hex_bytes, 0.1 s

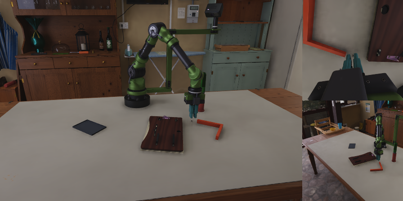R 220 461 973, 0 100 0, -99 0 -10, 10. Camera 507, 0 36 93, 100 0 0

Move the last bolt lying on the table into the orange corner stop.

7B47F880D800800800E3D
